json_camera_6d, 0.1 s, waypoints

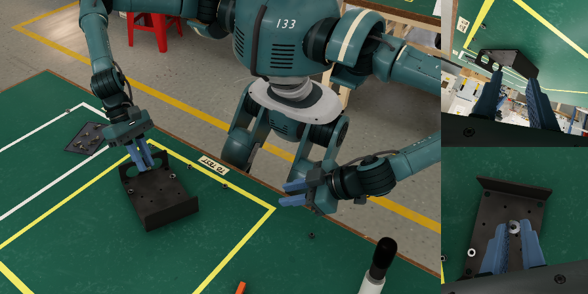R -182 41 1051, 37 89 26, -62 45 -64, 15. L 149 106 968, -72 24 66, -29 75 -59, 30. Base. Camera 867, -1 -76 -65
{"right": {"position": [-0.182, 0.041, 1.051], "rotation": [0.686, -0.074, -0.723, -0.625, 0.449, -0.639], "gripper": 0.015}, "left": {"position": [0.149, 0.106, 0.968], "rotation": [0.634, 0.616, 0.468, -0.294, 0.752, -0.591], "gripper": 0.030}, "base": [0.000, 0.000, 0.000]}

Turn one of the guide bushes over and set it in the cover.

{"right": {"position": [-0.199, 0.047, 1.068], "rotation": [0.634, 0.287, -0.717, -0.752, 0.443, -0.488], "gripper": 0.000}, "left": {"position": [0.213, 0.126, 0.975], "rotation": [0.745, 0.652, 0.141, -0.421, 0.624, -0.658], "gripper": 0.030}, "base": [0.000, 0.000, 0.000]}
